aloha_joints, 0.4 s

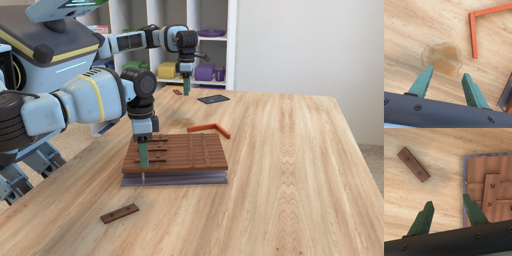R joints 116 46 -82 106 -93 96 33, 508 -221 877, 0 -1 -100, -45 89 -1, 54. L joints 127 63 -90 110 -85 94 58, 479 330 911, -1 0 -100, 18 -98 0, 54. Torso joints 346. Base. Camera 838 -954 1286, -24 90 -38, 97 25 -1
[2.223, 1.102, -1.572, 1.926, -1.489, 1.643, 1.010, 0.49, 2.023, 0.796, -1.424, 1.846, -1.619, 1.667, 0.577, 0.49, 0.346, 0.000, 0.000, 0.000]

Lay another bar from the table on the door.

[2.223, 1.102, -1.572, 1.926, -1.490, 1.643, 1.010, 0.49, 1.955, 1.024, -1.421, 1.937, -1.647, 1.610, 0.138, 0.49, 0.346, 0.000, 0.000, 0.000]
